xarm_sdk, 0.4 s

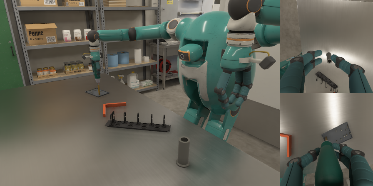R 466 -485 912, -2 -2 -100, -12 -99 2, 26, tips 0 -22 144, 12 22 146, -12 21 146. L 425 433 1041, 0 0 -100, 100 0 0, 22, tips 0 20 145, 12 -19 147, -12 -18 146. Base. Camera 883 732 1259, -48 -80 -36, -85 52 -2
right.set_servo_cartesian([466.4, -484.7, 911.6, 178.9, 0.9, -7.1])
right.set_gripper_position(175)
right.move_thumb(0.0, -21.7, 144.4)
right.move_index(11.5, 21.5, 145.5)
right.move_middle(-11.5, 21.2, 145.7)
left.set_servo_cartesian([424.7, 433.1, 1040.9, 179.9, 0.0, 90.1])
left.set_gripper_position(147)
left.move_thumb(0.0, 20.3, 145.0)
left.move_index(11.5, -18.8, 146.6)
left.move_middle(-11.5, -18.4, 146.2)
base.move(0.0, 0.0, 0.0)

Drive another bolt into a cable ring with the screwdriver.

right.set_servo_cartesian([468.9, -484.9, 913.2, 178.8, 1.0, -30.5])
right.set_gripper_position(76)
right.move_thumb(0.0, 2.4, 133.4)
right.move_index(11.5, 1.2, 137.7)
right.move_middle(-11.5, 0.4, 137.0)
left.set_servo_cartesian([424.6, 433.2, 1041.1, 179.9, 0.1, 90.1])
left.set_gripper_position(148)
left.move_thumb(0.0, 19.5, 145.0)
left.move_index(11.5, -18.6, 146.5)
left.move_middle(-11.5, -18.5, 146.2)
base.move(0.0, 0.1, 0.0)
